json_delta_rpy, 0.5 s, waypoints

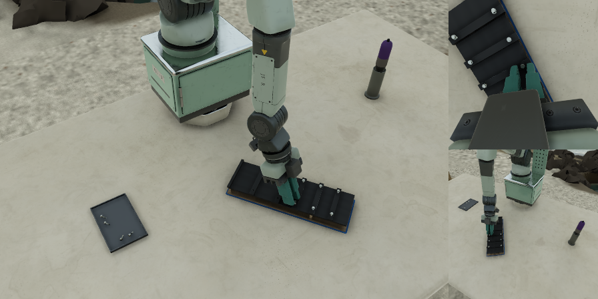R 470 -14 45, 38 11 -92, 29 -96 0, 14. Camera 944 -500 898, -59 36 -72, 53 85 -1

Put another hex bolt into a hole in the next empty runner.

{"arm": {"position": {"x": -13.8, "y": -32.7, "z": 39.2}, "rotation": {"roll": -1.0, "pitch": 3.8, "yaw": -3.8}, "grip": 0.32}}
